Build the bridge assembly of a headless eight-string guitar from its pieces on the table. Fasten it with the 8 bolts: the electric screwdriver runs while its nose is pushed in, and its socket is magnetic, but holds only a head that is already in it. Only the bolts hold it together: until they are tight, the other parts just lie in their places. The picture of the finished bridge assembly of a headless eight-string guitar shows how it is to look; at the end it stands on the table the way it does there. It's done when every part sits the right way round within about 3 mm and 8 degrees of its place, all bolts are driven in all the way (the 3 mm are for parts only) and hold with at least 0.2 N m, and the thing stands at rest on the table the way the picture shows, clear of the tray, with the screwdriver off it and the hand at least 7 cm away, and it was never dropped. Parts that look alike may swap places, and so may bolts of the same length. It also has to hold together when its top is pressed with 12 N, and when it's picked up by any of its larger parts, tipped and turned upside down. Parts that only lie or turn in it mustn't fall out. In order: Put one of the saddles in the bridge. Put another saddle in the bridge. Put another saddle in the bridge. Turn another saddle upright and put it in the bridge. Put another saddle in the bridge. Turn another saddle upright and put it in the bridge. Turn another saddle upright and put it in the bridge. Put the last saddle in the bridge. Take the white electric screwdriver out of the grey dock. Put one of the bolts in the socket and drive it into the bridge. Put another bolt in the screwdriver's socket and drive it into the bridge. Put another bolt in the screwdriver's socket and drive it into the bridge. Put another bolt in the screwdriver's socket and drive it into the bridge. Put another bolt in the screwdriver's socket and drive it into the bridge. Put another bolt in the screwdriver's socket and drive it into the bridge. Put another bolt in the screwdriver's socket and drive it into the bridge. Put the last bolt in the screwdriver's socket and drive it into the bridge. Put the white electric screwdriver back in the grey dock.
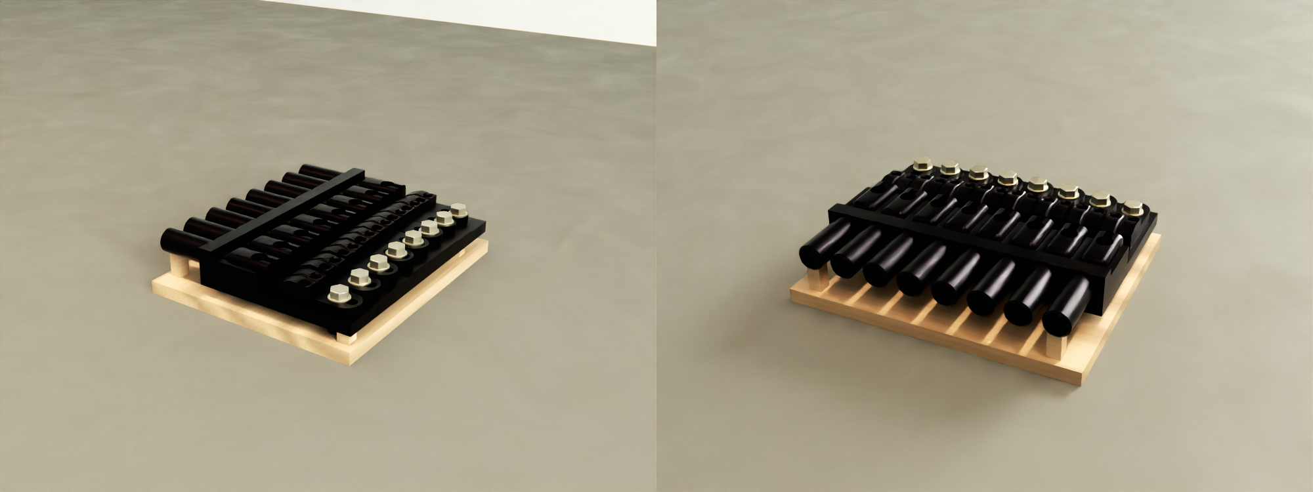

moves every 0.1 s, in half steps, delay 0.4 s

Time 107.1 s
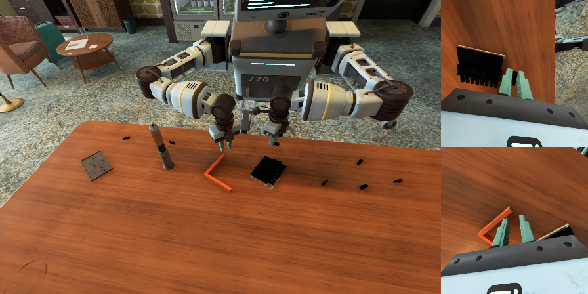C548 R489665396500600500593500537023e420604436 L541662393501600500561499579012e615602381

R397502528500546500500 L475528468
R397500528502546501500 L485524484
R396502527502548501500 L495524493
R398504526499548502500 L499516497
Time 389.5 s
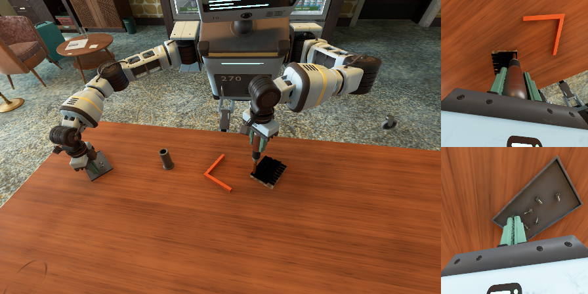C548 R353679380500600500481500598003e380608450 L523636369500600501439499579034e596586393

R500488500
R505470498500498500500
R511452496501496498500 L500510500
R529438494502490496500
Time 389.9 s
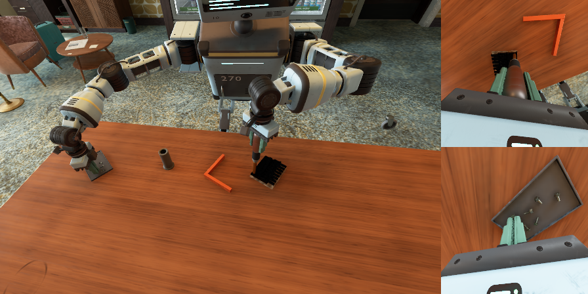C548 R353679380500600500481500598003e380607450 L523636369499600500439500579034e596586393

R554432493502480492500
R575438492503466488500 L500510500
R587450491503454486500
R594460490502444481500e503484488 L500510500
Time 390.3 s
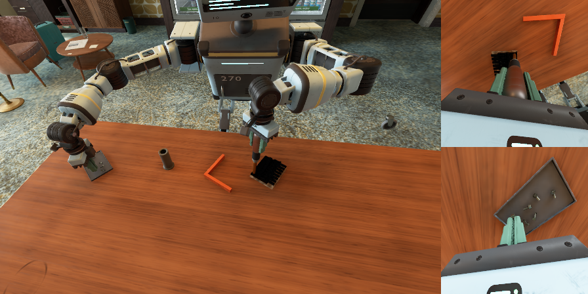C548 R355672379501600500479500598003e379604452 L523637369499600500439500579034e596586393

R594466490502440479500 L502510501
R595468488500440478500 L502510501
R596468486497440479500
R596472489493440477500 L500510500
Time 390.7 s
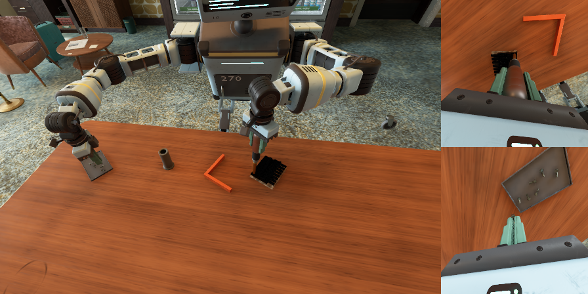C548 R372659378509600503452502588003e379600452 L523637369500600500439500579034e596586393

R596472491493440474500 L500510500
R594472490491440473500
R595472488489440472500 L502512501
R596476486486442473500e519498469
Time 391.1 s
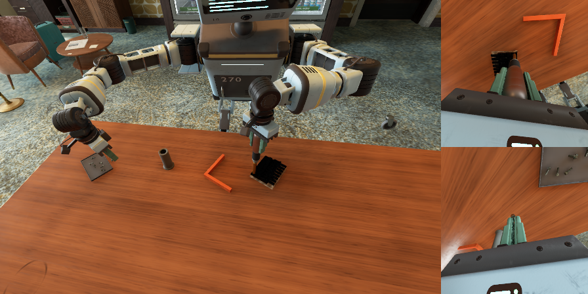C548 R392652376522597509420513558003e381599448 L523637369499600500439500579034e596587393

R596482486486444473500
R598488485483446472500
R597494487481446471500 L500512500
R596496484479446470500
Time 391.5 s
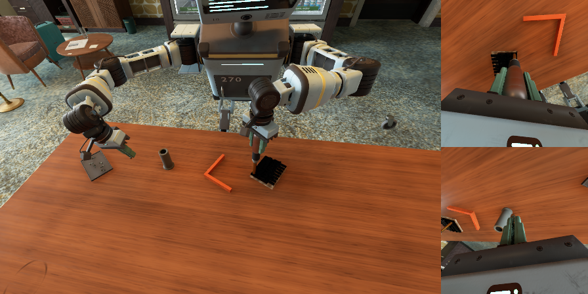C548 R410647374534593513407530522003e383600443 L523637369499600500439500579034e596587393

R597502483477448469500
R595510482475450468500
R593516483473450469500e533524465 L500510500
R593520483471452468500
